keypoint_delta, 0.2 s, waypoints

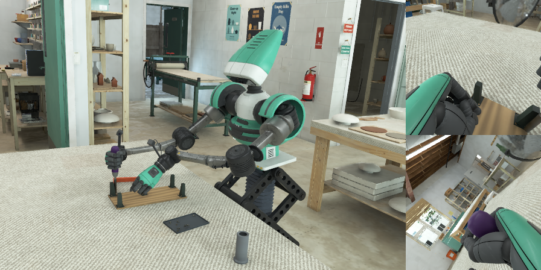R -302 498 1471, 69 -12 -71, -72 -9 -69, 0, tips 35 62 104, 20 35 71, 5 36 68, -9 32 63, -22 31 60. L -259 621 1442, -61 77 18, 29 0 96, 0, tips 21 -44 81, 17 -47 124, 6 -43 74, -10 -40 66, -22 -39 60. Base. Camera 686, 1 25 97, 100 -5 0

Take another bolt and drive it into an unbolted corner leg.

R499499499501501500501501500t499503499i502510483m501509488r499512491l500511488 L500500500t500500500i500498501m500500500r500500500 B500500500
